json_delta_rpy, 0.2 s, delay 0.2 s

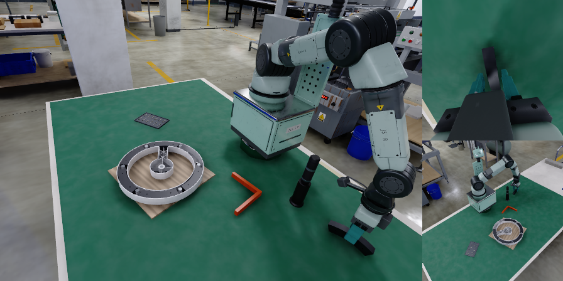R 76 479 41, 0 0 -100, 97 24 0, 40. Camera 659 572 616, -45 -67 -58, -85 52 6

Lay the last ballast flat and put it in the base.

{"arm": {"position": {"x": 0.1, "y": 0.0, "z": 0.0}, "grip": 0.00}}
